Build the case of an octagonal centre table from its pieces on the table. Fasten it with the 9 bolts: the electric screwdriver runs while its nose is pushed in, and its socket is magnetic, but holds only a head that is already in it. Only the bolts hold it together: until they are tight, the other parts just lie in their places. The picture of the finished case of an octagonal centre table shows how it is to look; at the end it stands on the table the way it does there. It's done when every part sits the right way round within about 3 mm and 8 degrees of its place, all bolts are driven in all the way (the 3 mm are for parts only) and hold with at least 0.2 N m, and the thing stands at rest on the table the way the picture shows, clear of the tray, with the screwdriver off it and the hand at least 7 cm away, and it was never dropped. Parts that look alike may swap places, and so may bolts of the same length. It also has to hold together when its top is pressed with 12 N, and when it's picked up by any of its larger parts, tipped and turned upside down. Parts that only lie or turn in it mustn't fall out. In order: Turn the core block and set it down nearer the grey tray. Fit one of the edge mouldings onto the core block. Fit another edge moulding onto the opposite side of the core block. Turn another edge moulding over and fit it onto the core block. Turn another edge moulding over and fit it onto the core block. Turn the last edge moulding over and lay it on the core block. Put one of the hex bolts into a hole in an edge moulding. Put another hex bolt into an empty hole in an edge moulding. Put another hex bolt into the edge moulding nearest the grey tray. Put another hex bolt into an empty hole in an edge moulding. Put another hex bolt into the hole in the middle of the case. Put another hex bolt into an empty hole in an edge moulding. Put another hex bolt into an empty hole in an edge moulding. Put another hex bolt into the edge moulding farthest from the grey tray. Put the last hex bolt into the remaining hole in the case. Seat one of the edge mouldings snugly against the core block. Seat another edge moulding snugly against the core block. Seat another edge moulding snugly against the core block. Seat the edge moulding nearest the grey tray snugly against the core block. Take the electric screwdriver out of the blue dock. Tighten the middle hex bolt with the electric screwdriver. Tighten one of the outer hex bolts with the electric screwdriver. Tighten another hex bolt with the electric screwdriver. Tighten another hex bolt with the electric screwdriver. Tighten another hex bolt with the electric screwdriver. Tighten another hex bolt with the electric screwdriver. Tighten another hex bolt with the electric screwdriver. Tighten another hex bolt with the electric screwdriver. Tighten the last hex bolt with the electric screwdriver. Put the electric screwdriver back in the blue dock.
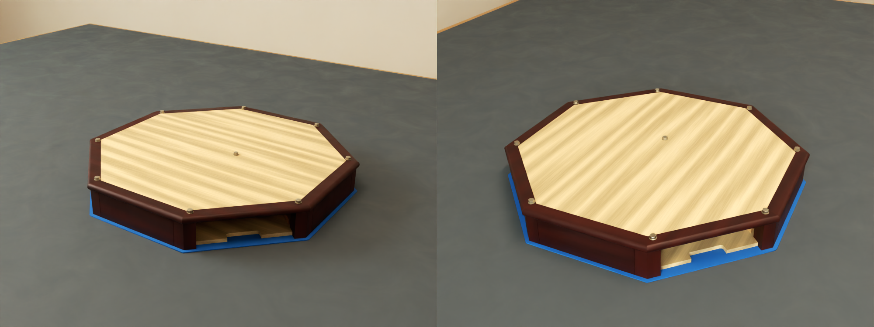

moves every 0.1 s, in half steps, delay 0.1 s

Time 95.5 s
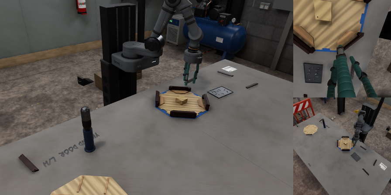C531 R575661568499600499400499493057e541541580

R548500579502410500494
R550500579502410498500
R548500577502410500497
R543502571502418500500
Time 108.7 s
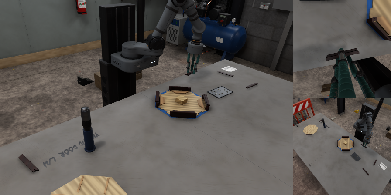C531 R584661605499600500473499404032e546543597

B500448500
B500452500
B500462500
B500477500
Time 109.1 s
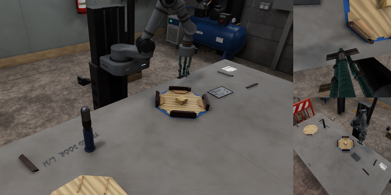C531 R567660590500600500473500404032e529542583

hold
hold
hold
hold
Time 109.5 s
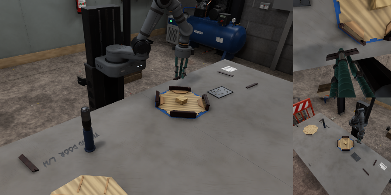C531 R563660586500600500473500404032e525542579

hold
hold
hold
hold
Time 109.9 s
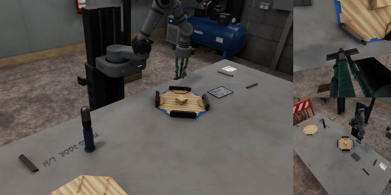C531 R563660587499600500473500404032e525543579

hold
hold
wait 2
R500500498500502500500
R499500486500520500500
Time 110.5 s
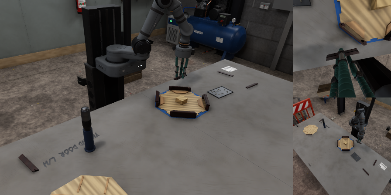C531 R563660586499600500473500404032e525543579

R498500470500542500500
R496500450500566500500
R495500438500582500500
R493502438498584500500
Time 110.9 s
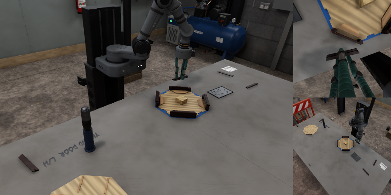C531 R563661580499600500445500416032e525542576

R494508446498574500500
R498518466498546500500
R499528486498520500500
R500520496
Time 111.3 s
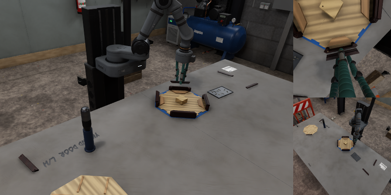C531 R562663569499600501411500455032e525543571

R500506500
hold
hold
hold
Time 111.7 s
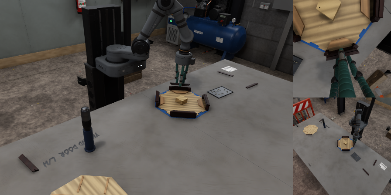C531 R561665569499600500410499457032e527543571

hold
hold
hold
R500500500500502500500
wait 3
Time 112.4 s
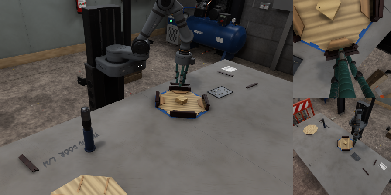C531 R561665569499600500409499458032e527543571

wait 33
R500506498
R502516496
R504514494
R502506494
R500502494
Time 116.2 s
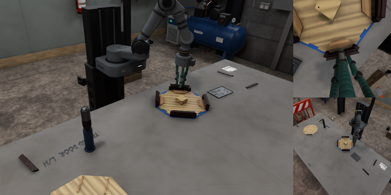C531 R562667568499600500409499458032e529545570

hold
hold
hold
hold
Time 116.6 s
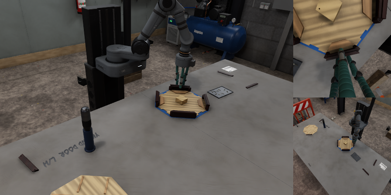C531 R562668567499600500409499458032e530545570

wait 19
R500502500
R500504500
R500504500502502500500
hold
R500500500500500500500
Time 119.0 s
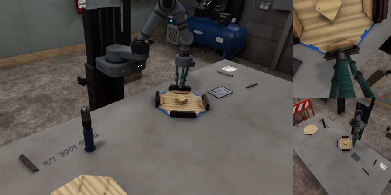C531 R562668567499600500409499458032e530545569

hold
hold
hold
hold
R500500500500500500515
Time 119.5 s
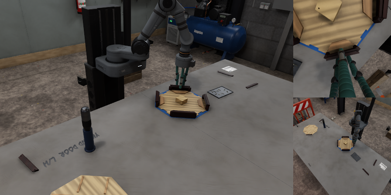C531 R562668567499600500409499458032e530545569

R500500500500500500506
hold
hold
R500500500500500500506
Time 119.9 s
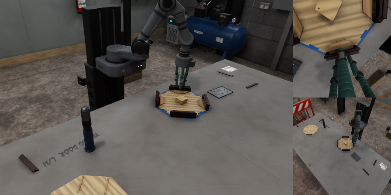C531 R562668567499600500409499458038e530545569

hold
hold
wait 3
R500498500
R500486500500500500505
